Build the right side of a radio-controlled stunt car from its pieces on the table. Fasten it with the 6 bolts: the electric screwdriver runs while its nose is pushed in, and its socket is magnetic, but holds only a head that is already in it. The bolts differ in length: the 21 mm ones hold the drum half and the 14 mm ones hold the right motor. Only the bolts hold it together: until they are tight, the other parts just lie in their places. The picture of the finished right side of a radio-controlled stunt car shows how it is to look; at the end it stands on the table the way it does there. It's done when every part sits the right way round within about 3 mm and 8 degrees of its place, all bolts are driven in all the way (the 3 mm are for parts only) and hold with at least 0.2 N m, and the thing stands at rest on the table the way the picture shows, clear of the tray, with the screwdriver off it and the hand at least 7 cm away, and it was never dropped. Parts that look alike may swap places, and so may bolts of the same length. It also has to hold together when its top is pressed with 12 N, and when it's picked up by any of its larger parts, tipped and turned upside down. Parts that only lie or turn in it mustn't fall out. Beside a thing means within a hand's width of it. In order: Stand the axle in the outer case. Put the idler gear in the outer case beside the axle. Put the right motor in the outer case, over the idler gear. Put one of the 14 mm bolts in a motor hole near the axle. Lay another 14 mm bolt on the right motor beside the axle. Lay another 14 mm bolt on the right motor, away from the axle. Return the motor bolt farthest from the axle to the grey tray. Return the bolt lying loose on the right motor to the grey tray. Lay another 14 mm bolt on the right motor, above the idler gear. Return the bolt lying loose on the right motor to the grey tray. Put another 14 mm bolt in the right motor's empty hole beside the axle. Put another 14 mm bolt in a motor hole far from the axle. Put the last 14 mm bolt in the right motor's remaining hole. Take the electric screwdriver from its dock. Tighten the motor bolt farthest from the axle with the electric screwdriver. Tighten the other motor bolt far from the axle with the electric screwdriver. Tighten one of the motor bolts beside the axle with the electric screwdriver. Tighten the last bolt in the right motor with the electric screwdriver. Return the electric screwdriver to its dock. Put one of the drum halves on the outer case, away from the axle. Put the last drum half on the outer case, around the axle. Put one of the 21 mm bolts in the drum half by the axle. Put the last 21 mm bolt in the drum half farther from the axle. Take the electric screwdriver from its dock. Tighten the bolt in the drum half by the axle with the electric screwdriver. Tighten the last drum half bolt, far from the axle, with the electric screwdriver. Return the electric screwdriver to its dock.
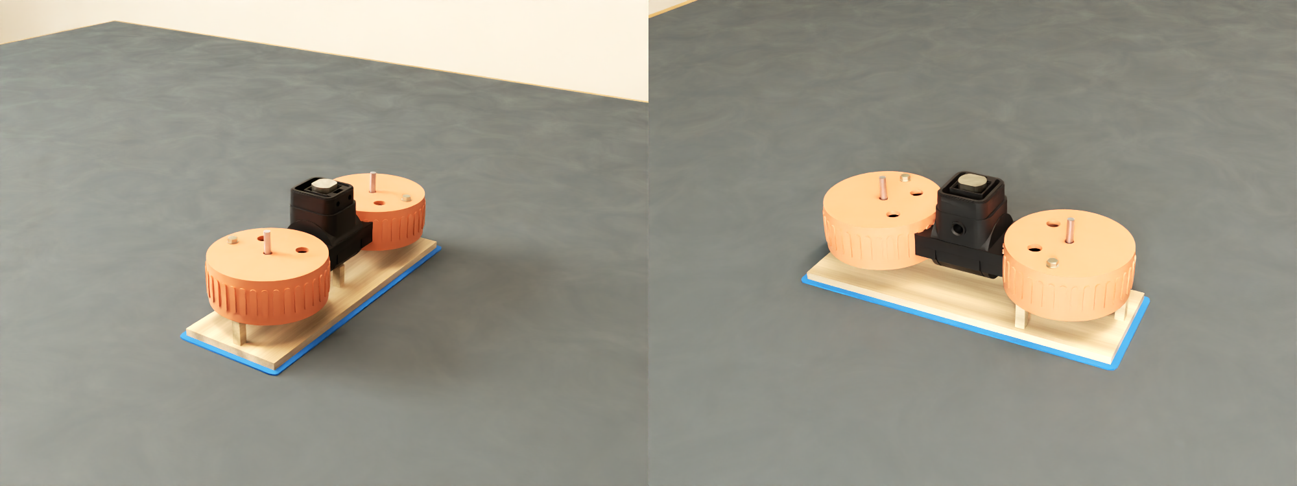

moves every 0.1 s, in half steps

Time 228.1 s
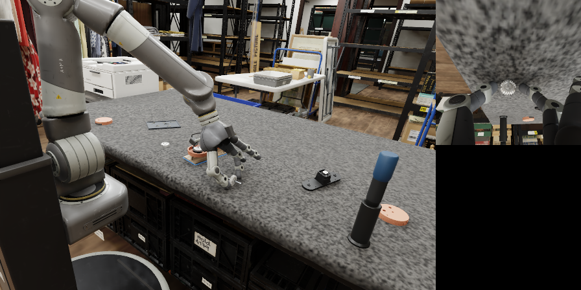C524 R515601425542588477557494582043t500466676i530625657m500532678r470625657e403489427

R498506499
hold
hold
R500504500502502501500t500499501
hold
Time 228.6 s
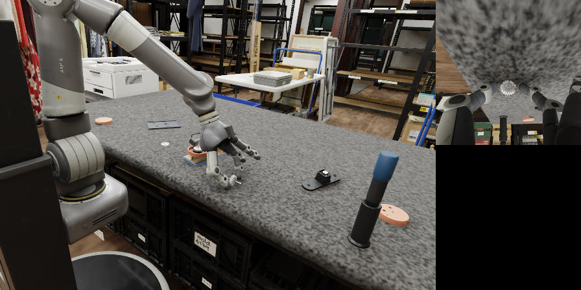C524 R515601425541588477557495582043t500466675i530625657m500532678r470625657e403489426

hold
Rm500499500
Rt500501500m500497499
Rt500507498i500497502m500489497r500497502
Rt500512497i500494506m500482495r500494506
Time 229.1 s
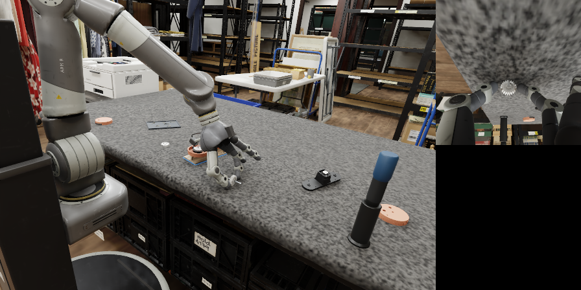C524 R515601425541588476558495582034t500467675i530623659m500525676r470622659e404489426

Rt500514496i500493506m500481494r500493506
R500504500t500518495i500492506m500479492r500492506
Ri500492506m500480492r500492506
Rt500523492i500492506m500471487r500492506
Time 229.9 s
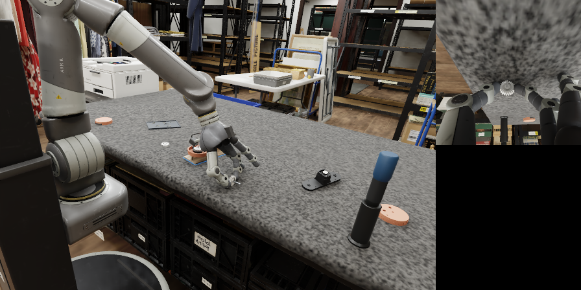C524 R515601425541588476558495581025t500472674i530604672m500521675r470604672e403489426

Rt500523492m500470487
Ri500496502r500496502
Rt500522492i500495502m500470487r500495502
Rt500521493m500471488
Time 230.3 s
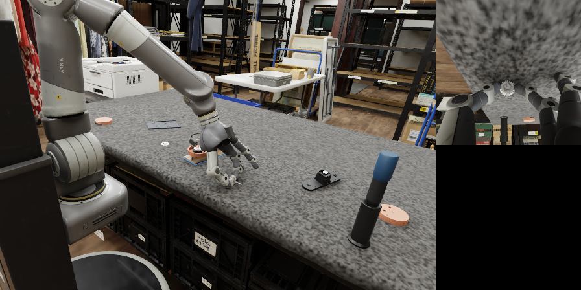C524 R515601425541588477558495581025t500472674i530599675m500521676r470596676e403489426

Rm500472488
Rt500520493i500496502
Rm500473488
Rt500519494m500474489
Rt500518494m500475489
hold
Rm500476490
Rt500517495
hold
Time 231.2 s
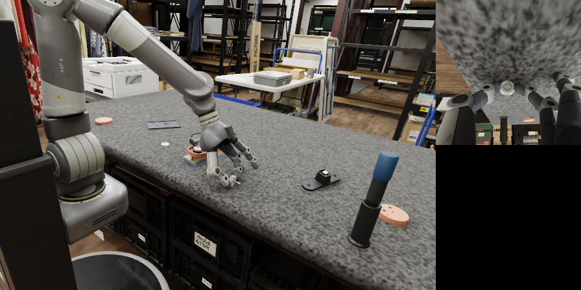C524 R515601425541588477558494581026t500472675i530597675m500521676r470595676e403489426

hold
hold
hold
hold
Rm500477491
hold
hold
hold
Rt500516495
hold
hold
Rm500478491
hold
hold
hold
Rm500477491
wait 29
Rm500477490
hold
hold
hold
hold
hold
hold
R500502500
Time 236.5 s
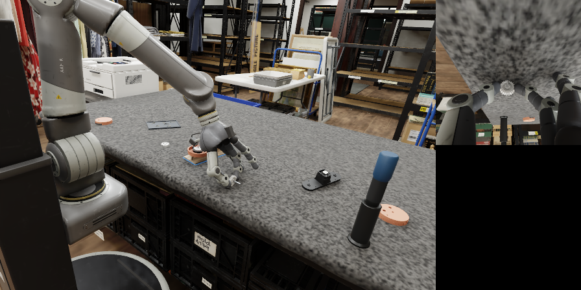C524 R515601425541588477558494581026t500472675i530597675m500521676r470595676e403489426

R500498500
R500494500
R502486501
R501478507504504505500
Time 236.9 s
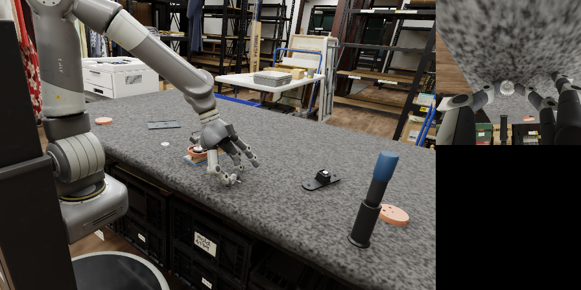C524 R515599425541588477558494581026t500472675i530595676m500521676r470595676e402489427

R499472518509510509500
R497466530515516515500
R495460543523522520500t500515495
R495460554533528523500
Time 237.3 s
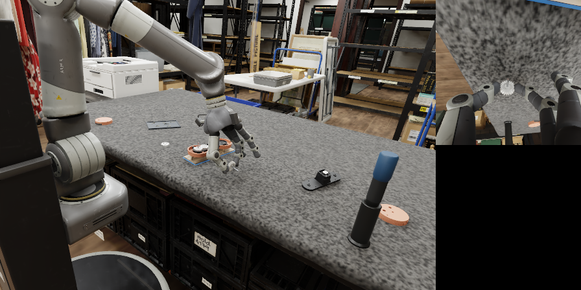C524 R514591433527595486570491571026t500472675i530594676m500521676r470595676e404489424

R495466563540532527500
R492472569545534527500
R490476572549536522500
R487480573551536519500
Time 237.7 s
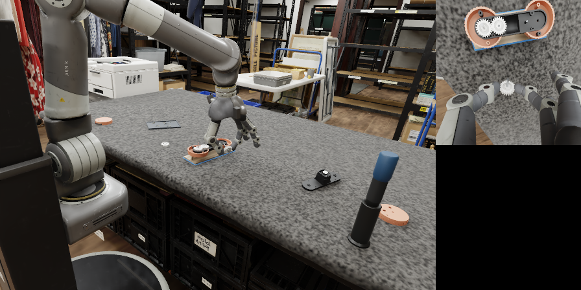C524 R511585449510598515588484546026t500472675i530594676m500521676r470595676e412488419

R486484575554536514500
R486488575556534510500
R486494575556534506500
R489502569555532500500
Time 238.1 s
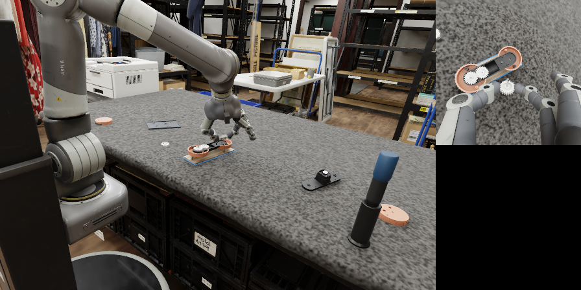C524 R508583467512586550597478514026t500472675i530594677m500521676r470595676e409488420

R490508560552528497500
R491512554549524493500
R492518548546518491500
R490522543542514491500
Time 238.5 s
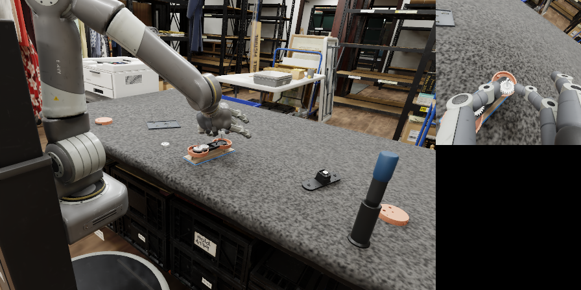C524 R507586479525563573596473490025t500472675i530594677m500521676r470595676e406488421

R493526530536512492500t500516495
R494526519530508491500
R498520508522502494500
R499514502513500498500
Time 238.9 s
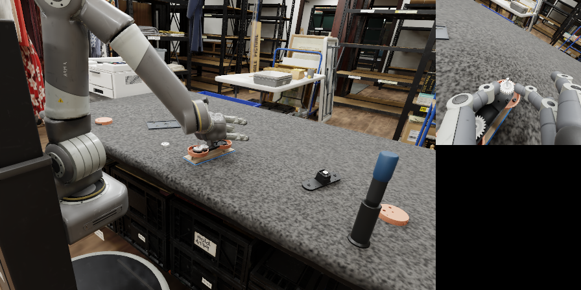C524 R506590483531546583594471481025t500472675i530594677m500521676r470595676e413488417

R500508500505500498500
hold
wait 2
Rt500515496m500478491
hold
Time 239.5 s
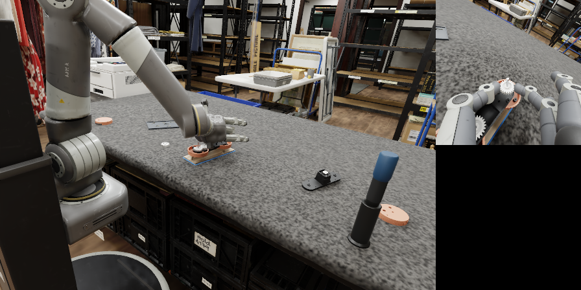C524 R506590483531545584594471481025t500472675i530594677m500521676r470595676e416488416

hold
Rt500515495
Rt500514495m500480492
Rt500513496m500481493
hold
Rm500482493
Rt500512496
hold
Rm500483493
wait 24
Rm500483494
hold
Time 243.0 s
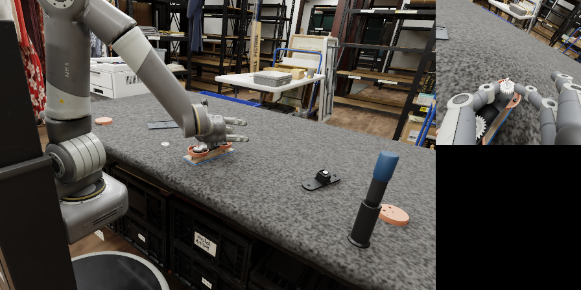C524 R506590483531545584594471481026t500472675i530594677m500521676r470595676e416488416

hold
hold
hold
R500502500502498501500
R502502501503496499500m500484494
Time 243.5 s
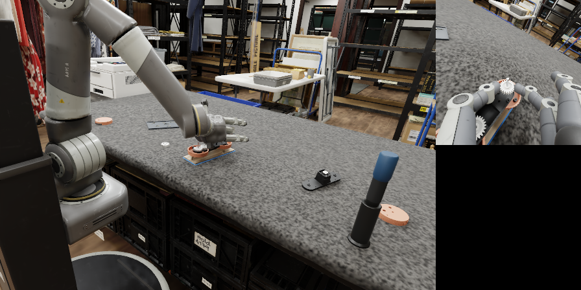C524 R506591483531545584594471481026t500472675i530594677m500521676r470595676e416489416

R504502502503494499500
R504504502501494498500t500511496
R504506502501494498500
R502504501
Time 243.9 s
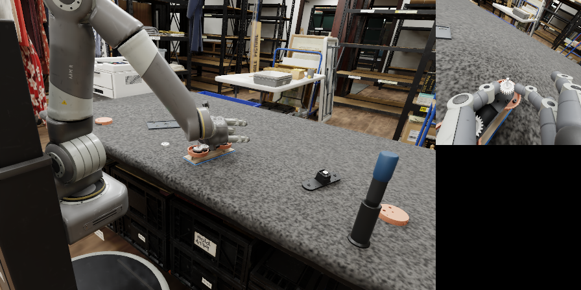C524 R507591484527543586594470485026t500472675i530594677m500521676r470595676e421489413

R500504500t500512496m500483493
Rm500482493
R499502502t500513496
R499502502
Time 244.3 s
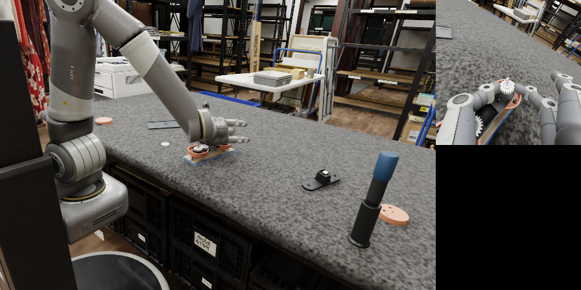C524 R507592484527543586594470485026t500472675i530594677m500521676r470595676e422489413

hold
R497502501
hold
R497502501
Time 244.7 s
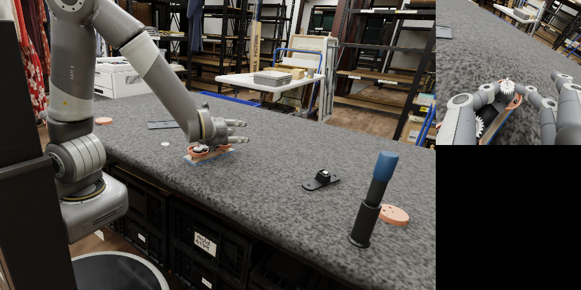C524 R506592484527543586594470485025t500472675i530594677m500521676r470595676e422489413

R497502501501500503500
R499500502502500505500t500512496
R502500501501500507500
R503502499501500510500
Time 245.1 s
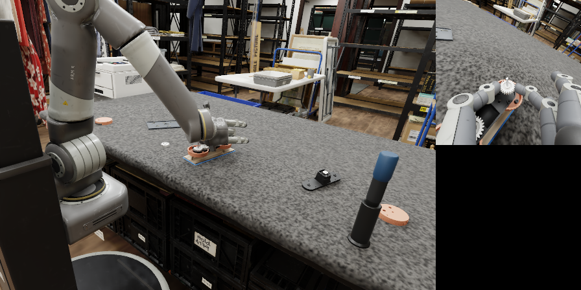C524 R506592484526544586595473485026t500472675i530594677m500521676r470595676e422489413

R503502499501498510500
R504500497501500510500
R503500499501500510500
R503502499501500510500
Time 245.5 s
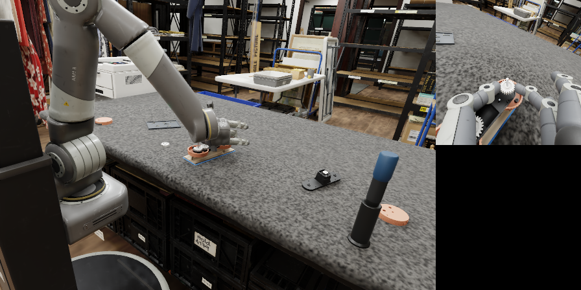C524 R507592484523544587597480485026t500472675i530594677m500521676r470595676e424490412

R504502500501500510500
R504502500501500510500
R504502500502500513500
R504502500502500513500
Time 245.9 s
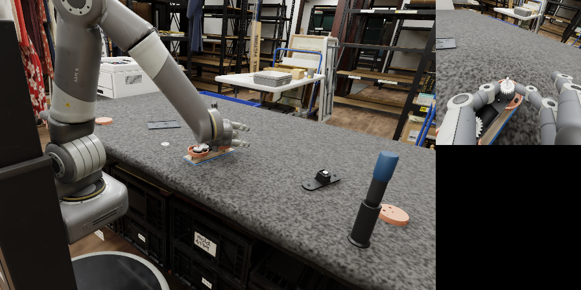C524 R508592484519545587598488485025t500472675i530594677m500521676r470595676e427490410

R503502499501500510500
R503502499501500510500
R503502499501500510500
R502502501501500507500
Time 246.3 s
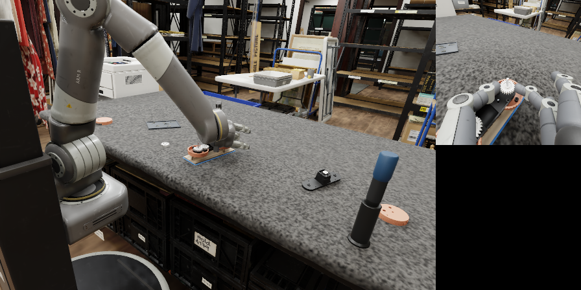C524 R508592484516545588599496484025t500472675i530594677m500521676r470595676e430491409

R502502501502500505500
R502502501500500504500
hold
hold
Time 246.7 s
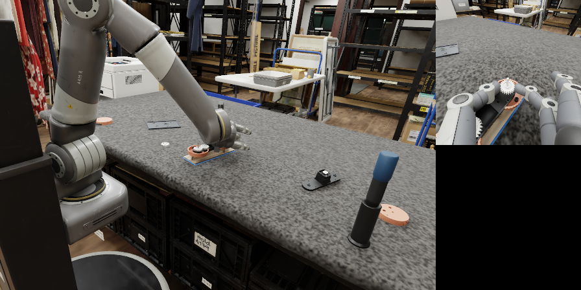C524 R509593484514545588599499484025t500472675i530594677m500521676r470595676e431491409

R500500500
hold
hold
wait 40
R500502500
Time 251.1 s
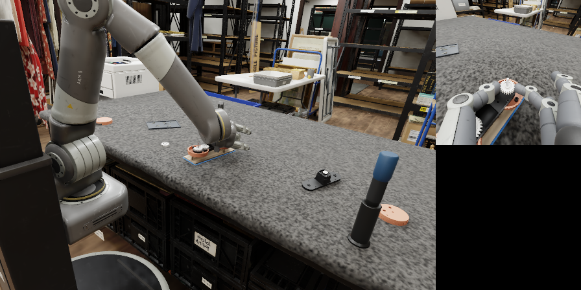C524 R509593484514545588599499484025t500472675i530594677m500521676r470595676e430491409

R500504500499498502500
R500506500
R500506500498500504500
R499506502
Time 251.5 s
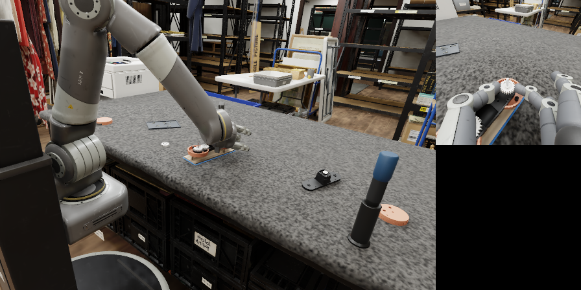C524 R509593483513546588599500485025t500472675i530594677m500521676r470595676e431491408

R499506502
hold
hold
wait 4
Rt500507498m500489496
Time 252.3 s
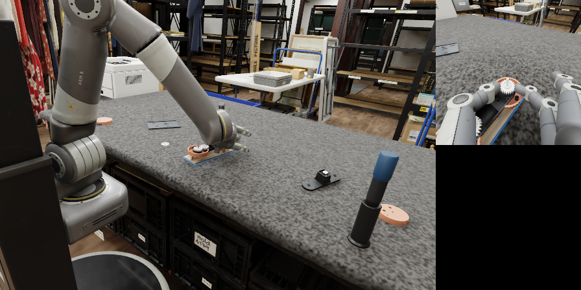C524 R509594484513547588599501485025t500472675i530594677m500521676r470595676e432491408

Rt500501500m500498500
Rt500499500m500501500
Rt500497500m500502500
R500502500t500497500m500502500
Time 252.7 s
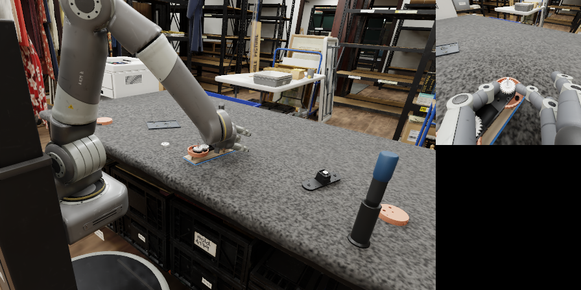C524 R509594484513547588599501485030t500471676i530594677m500524677r470595676e432491408

Rt500497500
Rt500499500m500501500
hold
Ri500504498m500502500r500504498
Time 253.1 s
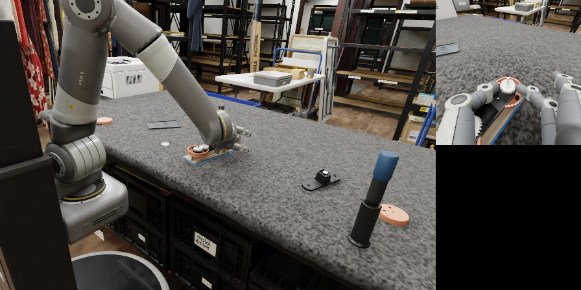C524 R509594484513547588599501485033t500469676i530594677m500525677r470595676e432492408

Rt500499500i500516491m500503501r500515492
Ri500520489m500504501r500520489
Ri500520488r500519488
Ri500515489r500515489
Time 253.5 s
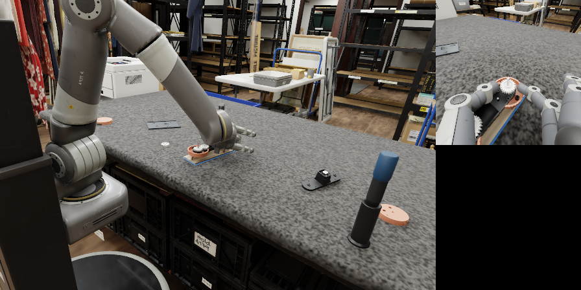C524 R509594484513547588599501485037t500468676i530614666m500529678r470614666e432492408

Ri500509492m500502500r500510492
R500494500i500506495
R499486502r500503497
R499474502t500502500i500501499m500497500r500501499
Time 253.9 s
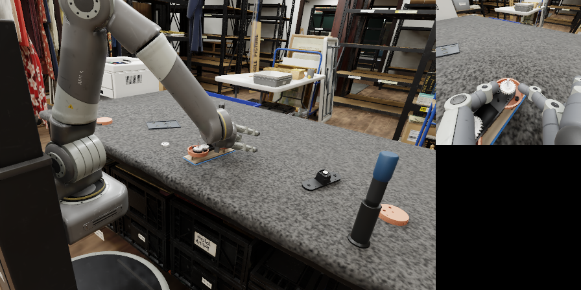C524 R509593484513547588599501485039t500468676i530624657m500530678r470623658e431491409

R496462503t500505499i500497503m500492499r500496504
R496458503t500511497i500495504m500483495r500493505
R499462502500498500500t500520494i500493506m500471489r500492506
R502474501t500520493i500492506m500473489r500492507
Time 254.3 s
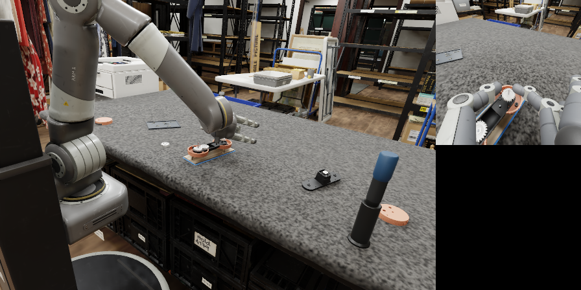C524 R508584484513547587599501485012t500478673i530619661m500513673r470615665e424490412

R502486501t500521492i500492506m500475488r500496503
Rt500513497i500492506m500489497r500496503
R500502500t500516494i500492505m500483493r500496503
R500506500t500518493i500492505m500480490
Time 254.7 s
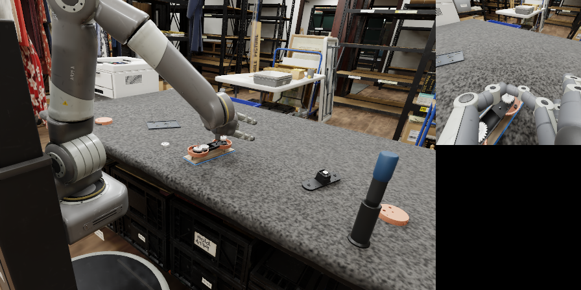C524 R508583484512547588599501486000t500487672i530610669m500504671r470609669e423489412

R500506500t500519491i500493504m500477488
R500506500t500519491i500493504
R500508500t500519491i500494503m500476488
R500508500t500520491i500495502m500476487
